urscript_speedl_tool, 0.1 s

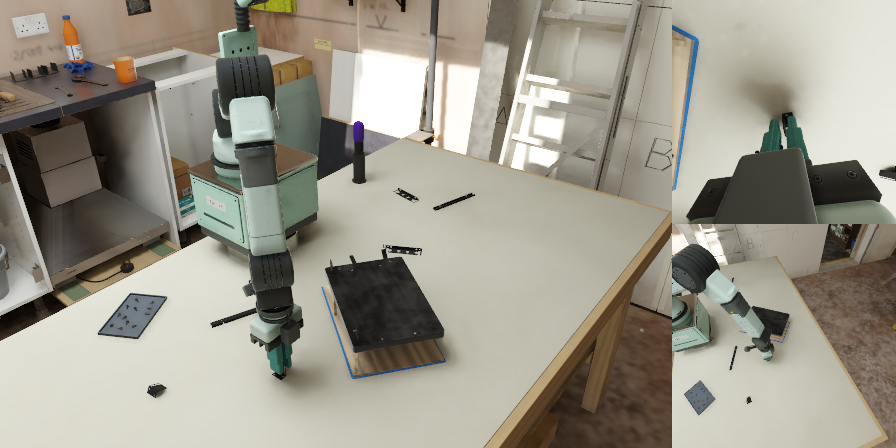R -134 810 869, 0 100 0, -64 0 -77, 12. Camera 838, -2 50 87, 100 3 0

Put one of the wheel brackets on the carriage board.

speedl(in_tool([-0.004, -0.005, 0.035, 0.00, 0.00, 0.00]), a=5)
rq_move(222)
